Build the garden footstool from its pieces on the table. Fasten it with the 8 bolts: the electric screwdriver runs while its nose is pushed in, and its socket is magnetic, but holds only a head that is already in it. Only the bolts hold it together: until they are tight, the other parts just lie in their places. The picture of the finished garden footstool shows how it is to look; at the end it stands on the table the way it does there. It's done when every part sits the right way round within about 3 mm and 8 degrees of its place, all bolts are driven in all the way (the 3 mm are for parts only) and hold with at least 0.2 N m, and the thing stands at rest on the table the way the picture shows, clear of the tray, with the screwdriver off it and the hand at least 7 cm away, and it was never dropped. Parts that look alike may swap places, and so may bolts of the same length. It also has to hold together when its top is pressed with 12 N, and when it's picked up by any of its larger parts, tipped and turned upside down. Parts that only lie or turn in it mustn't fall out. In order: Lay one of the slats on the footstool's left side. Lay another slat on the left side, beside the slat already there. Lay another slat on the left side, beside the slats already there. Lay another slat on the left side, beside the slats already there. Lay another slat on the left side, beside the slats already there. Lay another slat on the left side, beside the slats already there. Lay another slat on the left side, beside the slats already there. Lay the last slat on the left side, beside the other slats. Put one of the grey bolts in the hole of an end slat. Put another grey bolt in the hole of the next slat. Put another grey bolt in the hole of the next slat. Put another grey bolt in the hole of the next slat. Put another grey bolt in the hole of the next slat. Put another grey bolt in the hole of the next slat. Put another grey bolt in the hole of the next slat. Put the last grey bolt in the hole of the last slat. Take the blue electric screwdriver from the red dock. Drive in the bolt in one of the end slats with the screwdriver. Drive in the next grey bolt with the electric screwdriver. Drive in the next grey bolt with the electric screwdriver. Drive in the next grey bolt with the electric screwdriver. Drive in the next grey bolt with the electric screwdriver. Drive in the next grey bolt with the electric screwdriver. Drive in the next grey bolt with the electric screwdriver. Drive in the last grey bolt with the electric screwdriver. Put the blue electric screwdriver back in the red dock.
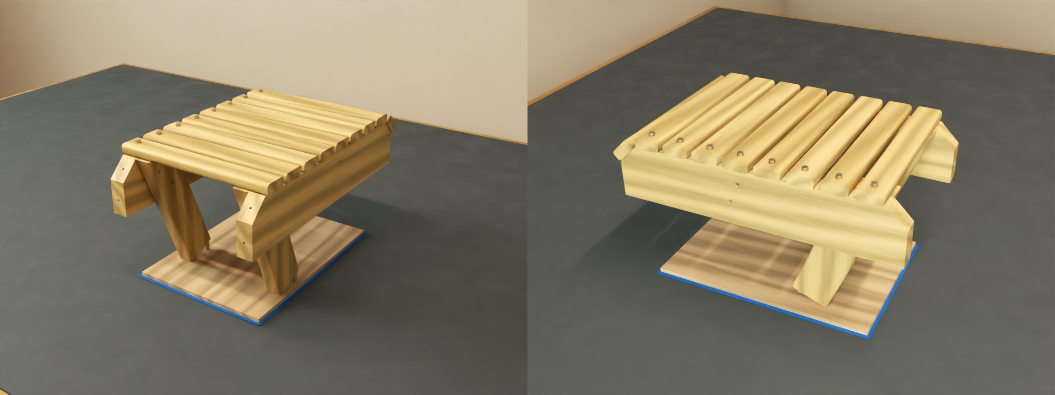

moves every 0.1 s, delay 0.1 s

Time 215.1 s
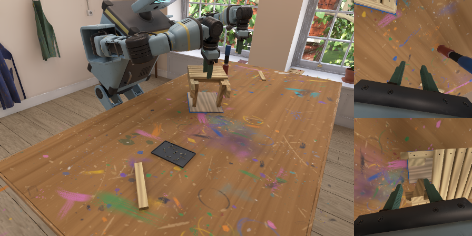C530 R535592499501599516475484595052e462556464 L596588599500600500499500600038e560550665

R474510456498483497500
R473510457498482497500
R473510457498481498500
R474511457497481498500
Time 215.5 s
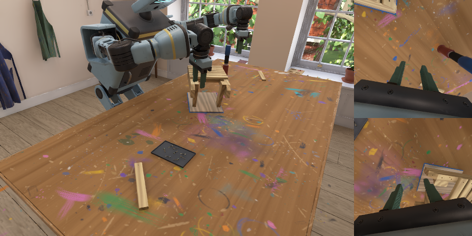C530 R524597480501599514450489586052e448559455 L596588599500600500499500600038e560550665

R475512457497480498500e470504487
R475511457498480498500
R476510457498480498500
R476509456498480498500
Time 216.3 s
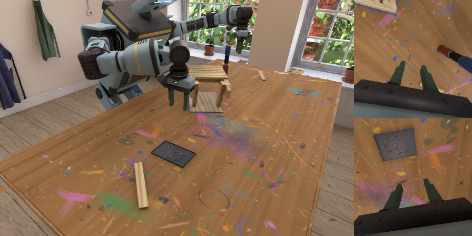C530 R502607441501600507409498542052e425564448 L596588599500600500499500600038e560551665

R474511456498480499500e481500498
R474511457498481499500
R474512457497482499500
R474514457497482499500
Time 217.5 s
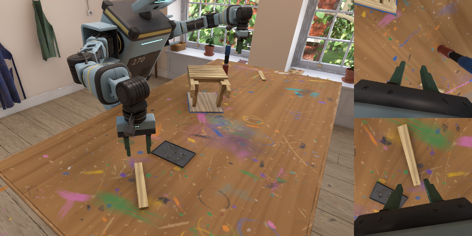C530 R472620391501600501403501476052e420567447 L596588599500600500499500600038e560550665

hold
hold
hold
hold
hold
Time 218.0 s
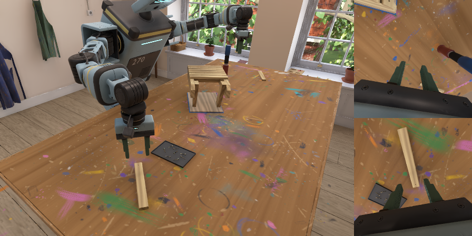C530 R472620390501600500403501476052e420567447 L596588599500600500499500600038e560550665

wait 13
R500505499
R500515498
R501524496
R502531494
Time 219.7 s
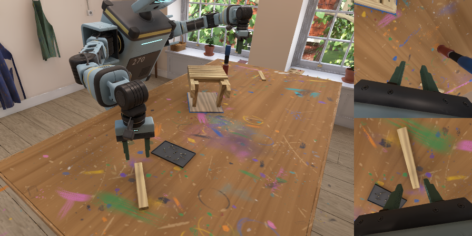C530 R472624390500600500403500476052e421569447 L596588599500600500499500600038e560550665

R502531493
R502526495499500500500
R501519496
R500514497
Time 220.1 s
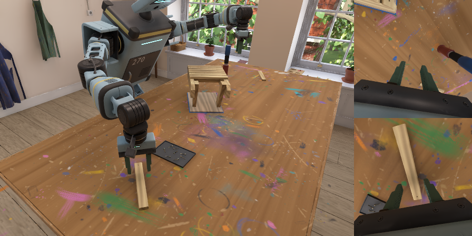C530 R473636387500600500403500476052e427574449 L596588599500600500499500600038e560550665

R501510499
R501507500
R500505500
R499504499
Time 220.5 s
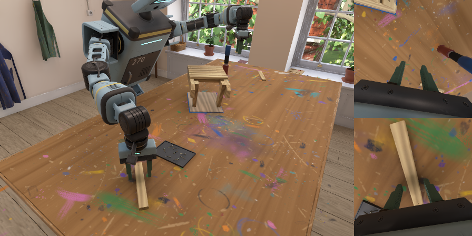C530 R473641387500600499403500476052e428576449 L596588599500600500499500600038e560550665

hold
hold
hold
R500500500500500500460
R500500500500500500460
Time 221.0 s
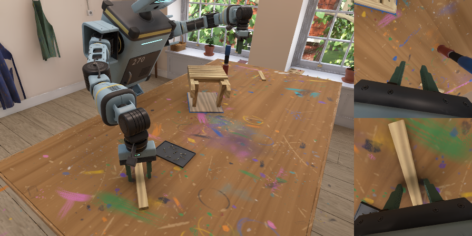C530 R473641387500600499403500476052e429576449 L596588599500600500499500600038e560550665

R500500500500500500460
R500500500500500500468
R500500500
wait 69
R500499501
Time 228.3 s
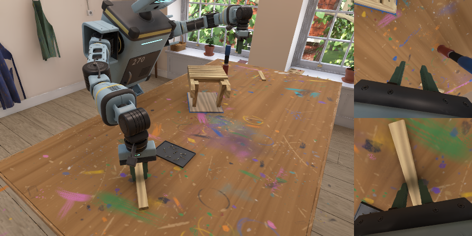C530 R473641387501600499403500476027e429576449 L596588599500600500499500600038e560550665

R502493504
R505485509501499500500
R510480520501496500500
R515478531501493500500
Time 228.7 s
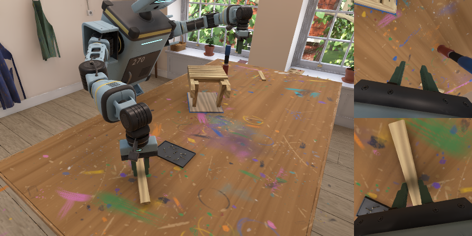C530 R476636391500600500404500474027e424574448 L596588599500600500499500600038e560550665

R518477538501491500500
R520477542502489500500e487489498
R522479544503488500500
R523480544503487499500
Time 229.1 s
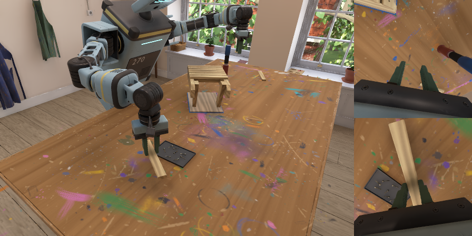C530 R484626409500600502409501459027e417570447 L596587599500600500499500600038e560550665

R524481544502486499500
R524480544502485499500
R523481545503485500500
R522482545503485500500
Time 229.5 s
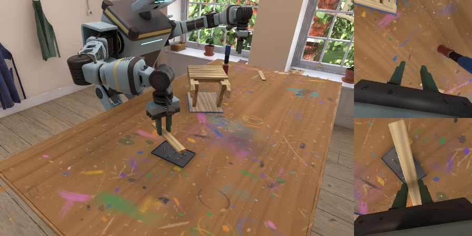C530 R494618428501600505420503440027e420568447 L596588599500600500499500600038e560550665

R522482545503485499500e514492501
R522481545503484499500
R522481544502484499500
R522481543502484498500
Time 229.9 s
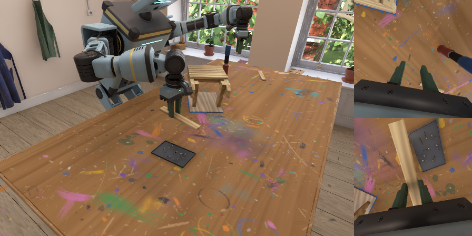C530 R504610448500600508436506423027e427565448 L596588599500600500499500600038e560551665

R521483543503484498500
R522483544503484498500
R522483545502484498500
R522484545502485498500
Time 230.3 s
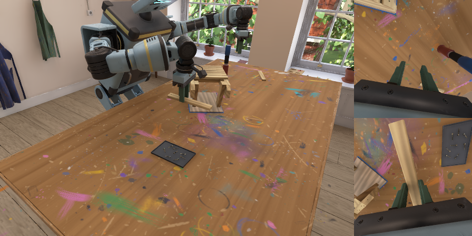C530 R513602467501599512457511410027e437563451 L596588599500600500499500600038e560551665

R523486545502485498500e529492512
R523487545502486498500 Le500499500
R523489545502486498500e531493515
R523492545502487499500
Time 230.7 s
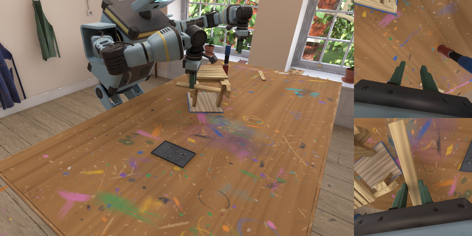C530 R522597487500599515478514403027e451560457 L596588599500600500499500600038e560551665

R524491546502488498500
R523497546502488498500
R523501543502490497500
R521504540501492498500
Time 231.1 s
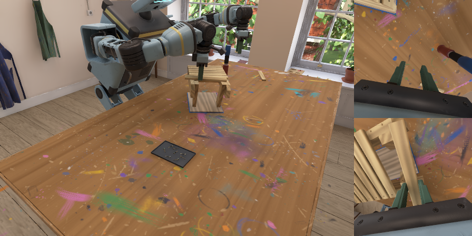C530 R533595507500598517496517402027e464559466 L596588599500600500499500600038e560550665

R515509529501494499500
R509512517
R503510507
R500504502
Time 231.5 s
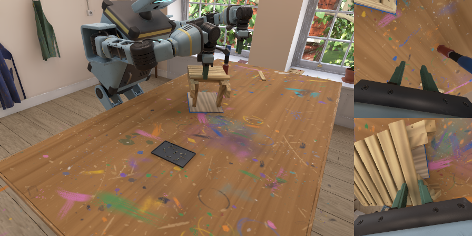C530 R537599516500598518501518402027e470561471 L596588599500600500499500600038e560550665

hold
hold
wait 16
R500501500
R500503499
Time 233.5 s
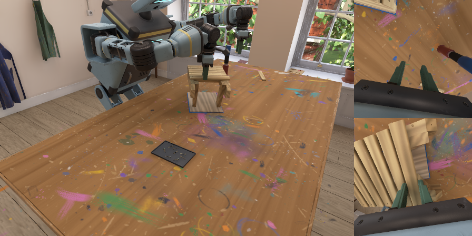C530 R537599516500598518501518402027e470561471 L596588599500600500499500600038e560550665

R499504499
R499504500
R500503500
R500503500
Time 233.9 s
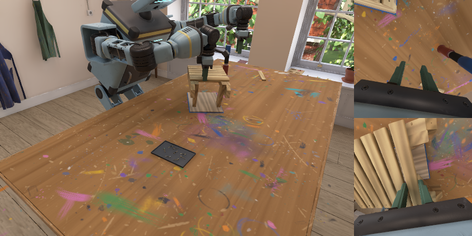C530 R537601516500598518501518402027e470562471 L596588599500600500499500600038e560550665

hold
R500500500500500500500
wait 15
R500499500500499501500
hold
R500500500499500501500
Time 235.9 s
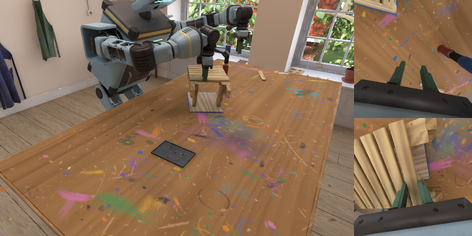C530 R537601516500598518502518402027e470562471 L596588599500600500499500600038e560550665

R500501500
R500502500
R500503500
hold
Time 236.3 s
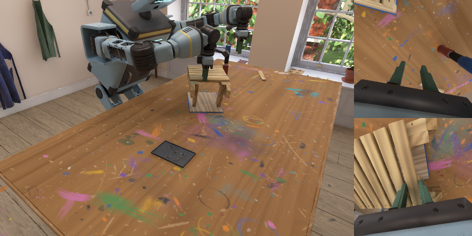C530 R537601516500598517502517402027e470562471 L596588599500600500499500600038e560550665

R500500500500500500500
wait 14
R500500500500500500514
R500500500500500501511
hold
